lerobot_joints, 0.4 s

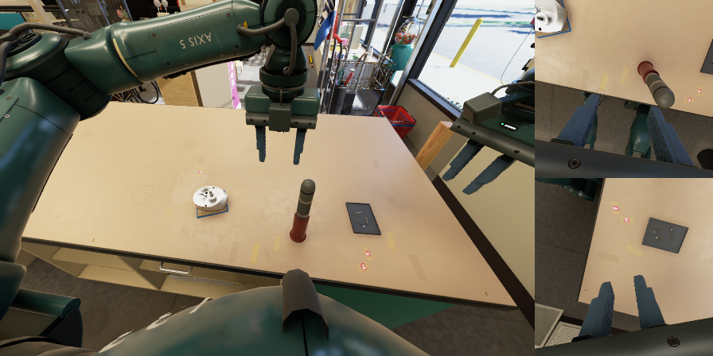R joints 99 64 -74 113 -76 110 -68, 388 -290 278, 0 0 -100, 86 51 0, 24. L joints 105 19 -82 97 -74 101 80, 409 28 282, 0 0 -100, 0 -100 0, 56. Torso joints 333. Base. Camera 111 10 506, 72 10 -69, 14 -99 0
{"right_j1.pos": 98.8, "right_j2.pos": 63.9, "right_j3.pos": -73.9, "right_j4.pos": 112.8, "right_j5.pos": -76.2, "right_j6.pos": 110.2, "right_j7.pos": -68.3, "right_grip.pos": 22, "left_j1.pos": 104.8, "left_j2.pos": 19.5, "left_j3.pos": -81.9, "left_j4.pos": 96.5, "left_j5.pos": -74.0, "left_j6.pos": 100.8, "left_j7.pos": 79.5, "left_grip.pos": 50, "t1.pos": 333.4, "forward.pos": 0.0, "left.pos": 0.0, "turn_left.pos": 0.0}

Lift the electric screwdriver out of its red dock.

{"right_j1.pos": 98.8, "right_j2.pos": 63.8, "right_j3.pos": -74.0, "right_j4.pos": 112.8, "right_j5.pos": -76.2, "right_j6.pos": 110.2, "right_j7.pos": -68.2, "right_grip.pos": 22, "left_j1.pos": 104.8, "left_j2.pos": 19.6, "left_j3.pos": -81.9, "left_j4.pos": 96.6, "left_j5.pos": -74.0, "left_j6.pos": 100.8, "left_j7.pos": 79.5, "left_grip.pos": 50, "t1.pos": 333.4, "forward.pos": 0.0, "left.pos": -47.1, "turn_left.pos": 0.0}
